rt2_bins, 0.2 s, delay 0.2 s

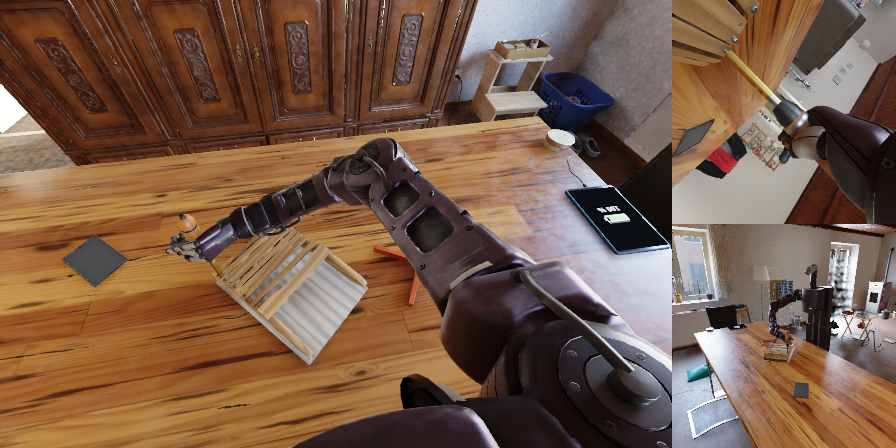R 554 116 190, 64 76 -8, -76 63 -16, 0, tips 15 59 95, 17 63 106, 4 35 102, -10 51 101, -20 80 90. Base. Head -24 53. Camera 119 -32 691, 55 -24 -80, -41 -91 0

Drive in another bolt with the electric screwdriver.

0 129 128 126 128 128 128 255 128 128 129 128 129 128 128 128 128 127 129 128 129 129 127 128 128 128 128 128
